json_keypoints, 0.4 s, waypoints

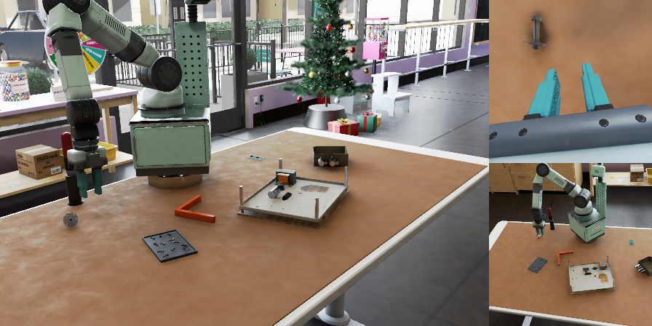R 347 -202 98, 6 -1 -100, -64 77 -4, 32. Camera 1654 178 572, -95 4 -30, 5 100 -2
{"arm": {"points": [339.9, -201.5, 217.3, 363.9, -222.1, 98.7, 330.7, -182.3, 96.4]}}

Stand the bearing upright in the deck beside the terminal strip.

{"arm": {"points": [325.2, -277.6, 188.3, 338.7, -298.6, 68.1, 317.3, -251.3, 68.7]}}
